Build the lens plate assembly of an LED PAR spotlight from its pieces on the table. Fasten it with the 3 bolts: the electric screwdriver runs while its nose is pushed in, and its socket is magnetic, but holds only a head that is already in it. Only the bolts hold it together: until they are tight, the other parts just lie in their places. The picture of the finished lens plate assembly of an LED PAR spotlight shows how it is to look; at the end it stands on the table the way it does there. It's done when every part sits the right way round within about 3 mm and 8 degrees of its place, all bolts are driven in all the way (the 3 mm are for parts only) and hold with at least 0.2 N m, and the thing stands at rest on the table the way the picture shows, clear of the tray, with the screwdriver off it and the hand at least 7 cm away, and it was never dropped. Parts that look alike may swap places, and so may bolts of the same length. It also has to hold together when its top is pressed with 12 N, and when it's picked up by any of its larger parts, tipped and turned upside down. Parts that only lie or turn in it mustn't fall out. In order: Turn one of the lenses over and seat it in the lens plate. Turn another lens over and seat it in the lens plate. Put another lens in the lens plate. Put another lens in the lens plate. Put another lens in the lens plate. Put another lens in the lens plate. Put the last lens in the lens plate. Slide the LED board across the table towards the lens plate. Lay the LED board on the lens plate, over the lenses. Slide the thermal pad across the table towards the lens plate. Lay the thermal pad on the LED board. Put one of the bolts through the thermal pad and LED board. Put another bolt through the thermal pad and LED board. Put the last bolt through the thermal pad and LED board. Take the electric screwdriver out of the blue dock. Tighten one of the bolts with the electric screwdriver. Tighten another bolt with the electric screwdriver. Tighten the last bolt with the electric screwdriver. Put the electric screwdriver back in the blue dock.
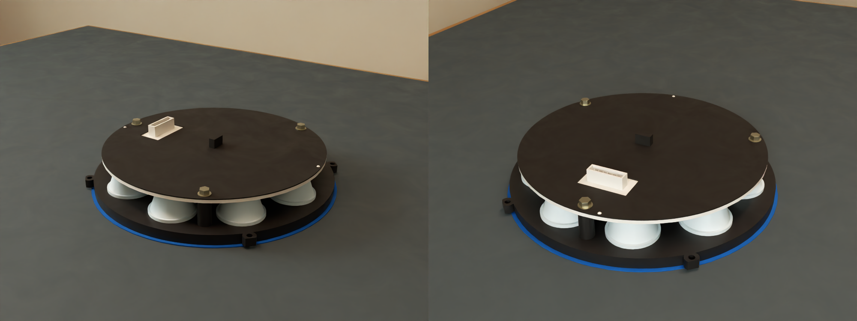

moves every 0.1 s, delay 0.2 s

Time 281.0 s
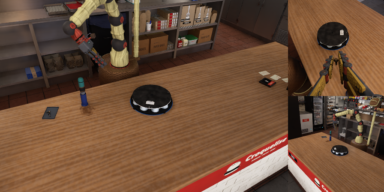C538 R447673558568574496494500400013e440593653

R543517519501492487500
R542521518501492487500
R540526518501493487500
R538530519502493488500
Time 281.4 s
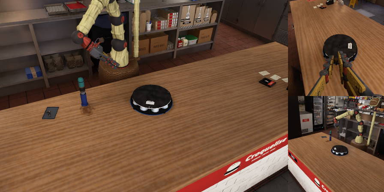C538 R465680564580560504505500400013e442595651

R535533518502494489500
R532535515502495490500
R529539514501495491500
R525543512501496493500e500518464
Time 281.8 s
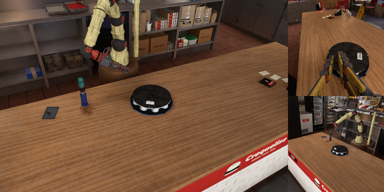C538 R481694570588547513514500401013e442599643

R522545512501496494500
R520544510501497495500
R517540509501498496500
R513532506501498497500
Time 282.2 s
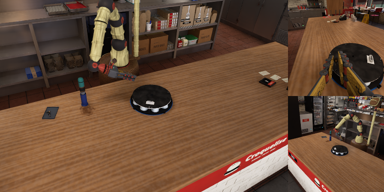C538 R491713574591538519520500402013e442608628

R508523505
R504514502500500499500
R501506501
R500502501
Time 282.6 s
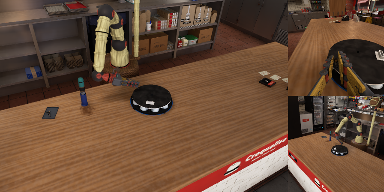C538 R495724575592534521522500402013e442615620

hold
hold
hold
hold
hold
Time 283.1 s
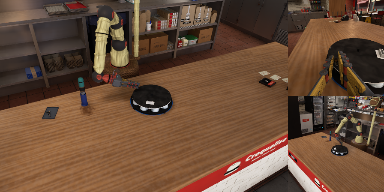C538 R494725575592534521522500402013e442615620

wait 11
R501499501500500501500
R501499500501500501500
R502500499502500501500
R501502499
R500502500
R499501501
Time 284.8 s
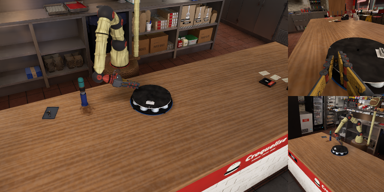C538 R495726575591535521522502402013e442616619

R500501501
hold
R501500501
hold
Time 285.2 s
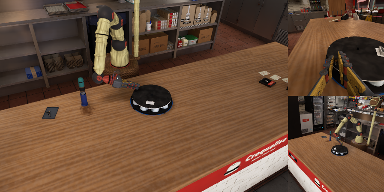C538 R495727574591535521522502402013e442616618

hold
hold
hold
R501500502
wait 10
R501499502
R501498502
R501497502
R501496502
R500495502
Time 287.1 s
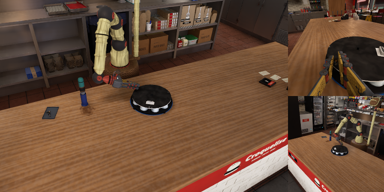C538 R495727575591535521522503402013e442616619

R500496501
R500499501
R501501501
R501502501
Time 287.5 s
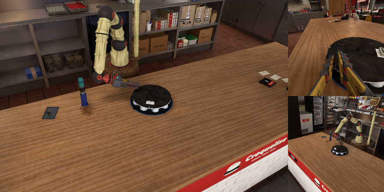C538 R495726575591535521522502402013e442616619

R500501501
R500500501
hold
hold
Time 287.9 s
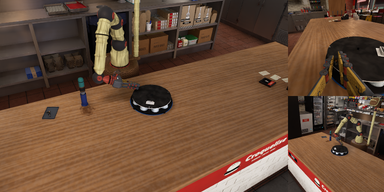C538 R495727575591535521522502402013e442616618

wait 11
R500499502
R500500501
R500500501
R500500501
hold
R500499502
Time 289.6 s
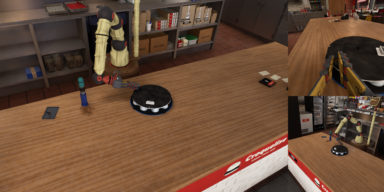C538 R495728575591535521522502402013e442617618

hold
hold
hold
hold
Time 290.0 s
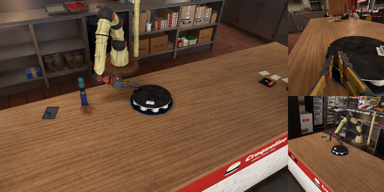C538 R495728575591535521522502402013e442617618

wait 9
R500499501500500500514
R500499501500500500508
hold
hold
hold
hold
hold
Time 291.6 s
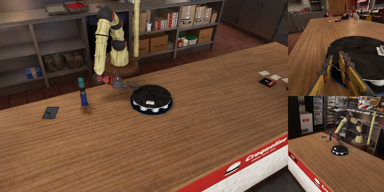C538 R495728575591535521522503402021e442617618

hold
hold
hold
hold
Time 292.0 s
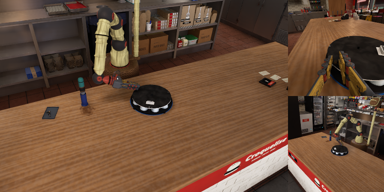C538 R495728575591535521522503402021e442617618

hold
hold
hold
hold
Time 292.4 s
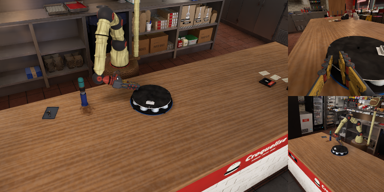C538 R495728575591535521522503402021e442617618

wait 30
R500496501
R498494501500500500503
R495487499500500501503
R490478497500501501503
R486467495499503502503
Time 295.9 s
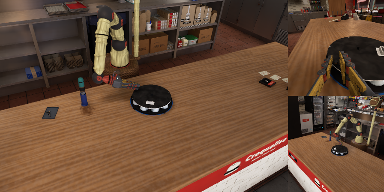C538 R494726574591535521522503402022e442616619

R482458494499504503503
R480452492499504504495
R479451490499504505500
R477453486499506506500
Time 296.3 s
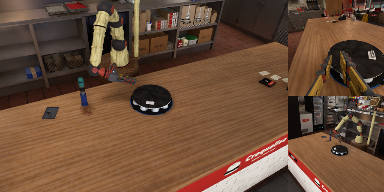C538 R486710572591539516516503401026e441606630

R474456485499507506505
R470460484499507507500
R465464484499508508500
R462468484499509509500
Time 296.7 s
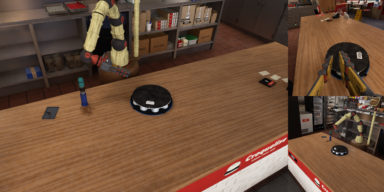C538 R475691566588548507507503400020e440598643

R461470483499510509500
R460474480499510509500
R457478478500511510500
R456483478501511510500
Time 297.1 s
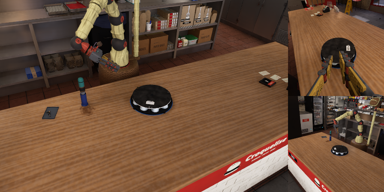C538 R457679558581559495492502400020e439594650

R457486480501511511500
R457490481501511511500
R457492481501511511500
R457497480502511510500
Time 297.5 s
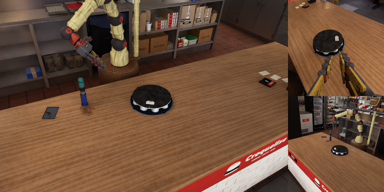C538 R438673550569570484476502403020e436594650

R457500479502511510500
R457504479503511510500
R457506478503511510500
R458509478503511510500
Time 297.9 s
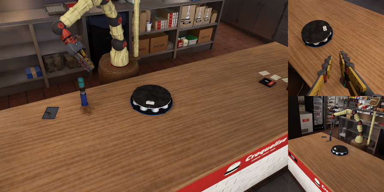C538 R419673542556580478461502408020e432596646

R458513480503511510500
R460517480504511510500
R462519479504511509500
R464521478504510509500
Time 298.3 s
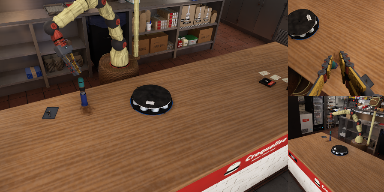C538 R401678533541588476447502415020e426600639

R464523478504510509500
R465526478504510508500
R466529478505510508500
R467533480505509507500
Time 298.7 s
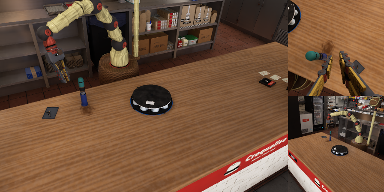C538 R385688524527593477435501424020e420607629

R469536482504508507500
R471541484504508506500
R474545484504507505500
R477548485504506505500
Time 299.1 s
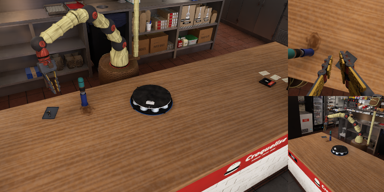C538 R371703517517597482426501433020e413619618

R479548487503505505500
R482545490502505504500
R484541494502504503500
R488532496501503502500
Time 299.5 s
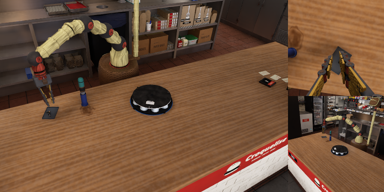C538 R361723511510599487420500439020e407632609

R493521498501502502500
R497510500
hold
R501500501
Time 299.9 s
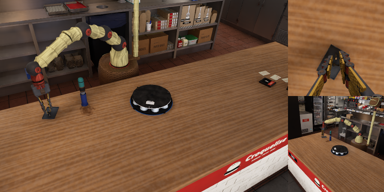C538 R357733510508599489419500442020e405639605

hold
hold
hold
R500498501
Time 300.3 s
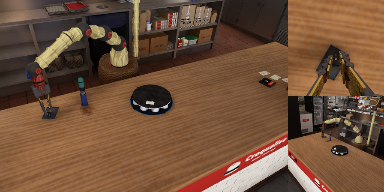C538 R357733510507599489419500442020e405639605

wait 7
R501500502500499500500
R501503502500498500500
R501507503500496500500
R501509503499495500500
R500509502499496500500
